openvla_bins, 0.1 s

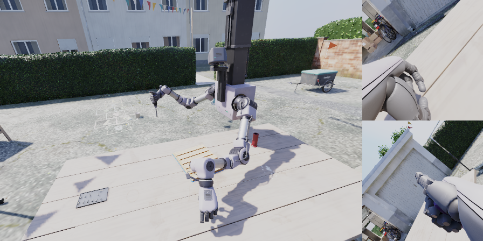R -205 -193 1404, 46 33 -82, -89 20 -41, 0, tips 65 96 80, 21 36 68, 5 32 63, -11 31 62, -28 43 72. L 100 426 726, 5 91 41, 4 -41 91, 1, tips 16 -35 109, 22 -59 110, 5 -43 74, -11 -40 66, -27 -38 59. Base. Camera 734, -5 -91 -41

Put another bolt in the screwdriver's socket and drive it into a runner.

128 128 128 128 128 128 0 128 128 128 128 128 128 128 128 128 128 128 128 128 128 128 128 128 128 128 128 128 4 128 128 128 128 128 128 128 128 128 128 128 128 128 128 128 145 129 121
